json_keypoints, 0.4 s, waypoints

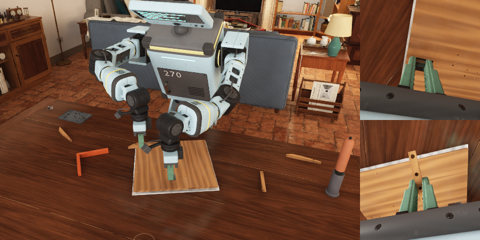R 566 -13 81, 0 1 -100, -91 -42 -1, 10. L 679 159 61, 0 0 -100, -91 -42 0, 17. Base. Camera 1484 484 784, -82 -29 -50, -34 94 1
{"right": {"points": [565.4, -13.9, 201.3, 579.2, -6.3, 81.4, 552.0, -19.1, 81.2]}, "left": {"points": [679.1, 158.6, 180.6, 662.8, 150.9, 60.6, 696.1, 166.3, 60.7]}, "base": [0.0, 0.0, 0.000]}

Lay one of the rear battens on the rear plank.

{"right": {"points": [565.3, -14.0, 201.4, 574.6, -8.6, 81.4, 556.5, -17.1, 81.3]}, "left": {"points": [673.4, 170.1, 158.1, 664.4, 165.7, 38.1, 682.6, 174.1, 38.1]}}
